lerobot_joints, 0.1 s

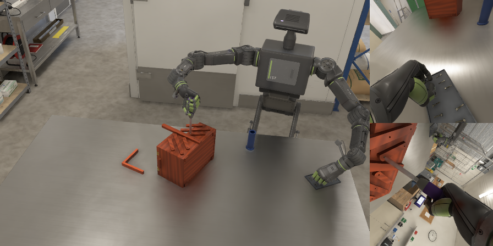R joints 95 53 -85 56 -33 51 27, 700 -343 1118, 96 15 -23, -19 97 -17, 0, tips 35 62 103, 20 35 71, 5 34 70, -9 31 65, -21 38 54. L joints 55 43 -52 56 101 -72 -48, 550 289 783, -22 -19 -96, -63 78 0, 0, tips 18 -35 106, 19 -58 108, 7 -43 74, -10 -40 66, -22 -39 60. Torso joints 369. Base. Camera 1996 96 2090, -76 -27 -60, -34 94 1
{"right_j1.pos": 95.3, "right_j2.pos": 53.3, "right_j3.pos": -84.6, "right_j4.pos": 55.8, "right_j5.pos": -33.0, "right_j6.pos": 51.2, "right_j7.pos": 27.2, "right_grip.pos": 0, "right_thumb_x.pos": 35.5, "right_thumb_y.pos": 62.0, "right_thumb_z.pos": 103.4, "right_index_x.pos": 19.7, "right_index_y.pos": 34.9, "right_index_z.pos": 71.0, "right_middle_x.pos": 4.9, "right_middle_y.pos": 34.1, "right_middle_z.pos": 70.1, "right_ring_x.pos": -8.7, "right_ring_y.pos": 30.8, "right_ring_z.pos": 65.4, "right_little_x.pos": -21.2, "right_little_y.pos": 37.8, "right_little_z.pos": 54.1, "left_j1.pos": 54.8, "left_j2.pos": 42.8, "left_j3.pos": -51.5, "left_j4.pos": 55.7, "left_j5.pos": 101.1, "left_j6.pos": -71.9, "left_j7.pos": -47.9, "left_grip.pos": 0, "left_thumb_x.pos": 17.5, "left_thumb_y.pos": -35.3, "left_thumb_z.pos": 106.3, "left_index_x.pos": 18.5, "left_index_y.pos": -58.3, "left_index_z.pos": 108.2, "left_middle_x.pos": 6.6, "left_middle_y.pos": -43.3, "left_middle_z.pos": 74.2, "left_ring_x.pos": -9.8, "left_ring_y.pos": -40.3, "left_ring_z.pos": 66.0, "left_little_x.pos": -21.7, "left_little_y.pos": -38.8, "left_little_z.pos": 60.0, "t1.pos": 368.6, "forward.pos": 0.0, "left.pos": 0.0, "turn_left.pos": 0.0}

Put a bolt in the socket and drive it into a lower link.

{"right_j1.pos": 94.6, "right_j2.pos": 53.2, "right_j3.pos": -84.5, "right_j4.pos": 55.6, "right_j5.pos": -32.8, "right_j6.pos": 51.1, "right_j7.pos": 26.6, "right_grip.pos": 0, "right_thumb_x.pos": 34.2, "right_thumb_y.pos": 64.2, "right_thumb_z.pos": 102.6, "right_index_x.pos": 20.7, "right_index_y.pos": 44.1, "right_index_z.pos": 57.2, "right_middle_x.pos": 4.5, "right_middle_y.pos": 43.4, "right_middle_z.pos": 57.5, "right_ring_x.pos": -9.1, "right_ring_y.pos": 42.8, "right_ring_z.pos": 51.5, "right_little_x.pos": -20.1, "right_little_y.pos": 37.9, "right_little_z.pos": 53.7, "left_j1.pos": 54.9, "left_j2.pos": 42.7, "left_j3.pos": -51.5, "left_j4.pos": 55.5, "left_j5.pos": 101.1, "left_j6.pos": -71.9, "left_j7.pos": -47.9, "left_grip.pos": 1, "left_thumb_x.pos": 17.6, "left_thumb_y.pos": -35.0, "left_thumb_z.pos": 106.3, "left_index_x.pos": 18.5, "left_index_y.pos": -58.1, "left_index_z.pos": 108.2, "left_middle_x.pos": 6.5, "left_middle_y.pos": -43.1, "left_middle_z.pos": 73.6, "left_ring_x.pos": -9.8, "left_ring_y.pos": -40.5, "left_ring_z.pos": 65.5, "left_little_x.pos": -21.6, "left_little_y.pos": -38.8, "left_little_z.pos": 60.0, "t1.pos": 368.5, "forward.pos": 0.0, "left.pos": 0.0, "turn_left.pos": 0.0}
